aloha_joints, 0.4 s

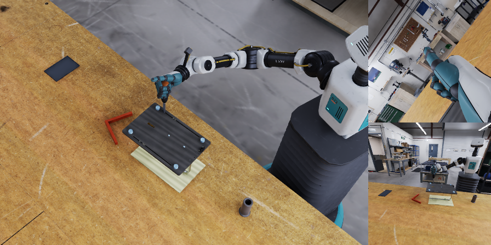R joints 26 55 98 94 -26 58, 619 -387 359, 52 85 6, 85 -53 4, 0, tips 64 96 80, 22 31 65, 5 29 64, -11 30 67, -28 38 71. Torso joints 287. Base. Camera 1193 520 1703, -35 -47 -81, -84 54 5
[0.447, 0.966, 1.702, 1.632, -0.451, 1.016, 0.00, 0.064, 0.096, 0.080, 0.022, 0.031, 0.065, 0.005, 0.029, 0.064, -0.011, 0.030, 0.067, -0.028, 0.038, 0.071, 0.287, 0.000, 0.000, 0.000]

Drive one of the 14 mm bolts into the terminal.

[0.446, 0.975, 1.701, 1.648, -0.446, 1.020, 0.00, 0.064, 0.096, 0.080, 0.022, 0.035, 0.062, 0.005, 0.033, 0.058, -0.011, 0.032, 0.061, -0.028, 0.039, 0.070, 0.287, 0.000, 0.000, 0.000]
